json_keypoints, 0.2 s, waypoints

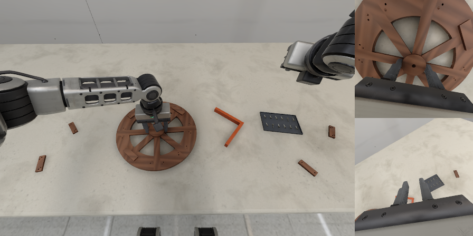R 466 -311 295, 68 -31 -66, -41 -91 0, 29. L 449 81 34, 0 0 -100, -8 100 0, 60. Base. Head 0 53. Camera 114 0 547, 60 0 -80, 0 -100 0
{"right": {"points": [384.0, -274.4, 374.1, 475.8, -289.2, 294.4, 456.0, -333.5, 294.6]}, "left": {"points": [448.7, 80.9, 153.8, 445.5, 120.9, 33.8, 452.2, 40.8, 33.8]}, "base": [0.0, 0.0, 0.000], "head": [0.001, 0.925]}

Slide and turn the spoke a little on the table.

{"right": {"points": [383.8, -274.5, 374.1, 475.6, -289.3, 294.5, 455.8, -333.6, 294.6]}, "left": {"points": [438.7, 70.9, 154.8, 441.1, 105.3, 34.8, 436.6, 36.4, 34.8]}, "base": [-0.1, 0.0, 0.000], "head": [0.000, 0.925]}
